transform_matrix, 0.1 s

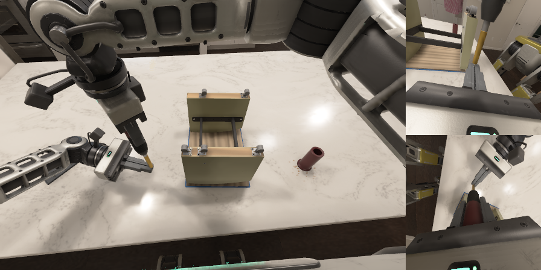R 340 124 1024, 0 0 -100, 81 59 0, 30. L 343 134 864, -25 -95 -17, -97 25 0, 1. Base. Head -4 53. Camera 114 -5 1307, 60 -4 -80, -7 -100 0
right matrix: -0.590 0.808 -0.003 0.340 0.808 0.590 -0.003 0.124 -0.001 -0.004 -1.000 1.024; gripper: 0.030
left matrix: -0.045 -0.967 -0.250 0.343 -0.168 0.254 -0.953 0.134 0.985 -0.001 -0.174 0.864; gripper: 0.001
base: 0.000 0.000 0.000
head: -0.069 0.923

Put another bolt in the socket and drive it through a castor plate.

right matrix: -0.715 0.699 -0.002 0.340 0.699 0.715 0.006 0.124 0.005 0.002 -1.000 1.025; gripper: 0.020
left matrix: -0.046 -0.967 -0.250 0.343 -0.172 0.254 -0.952 0.134 0.984 -0.001 -0.178 0.864; gripper: 0.000
head: -0.069 0.922
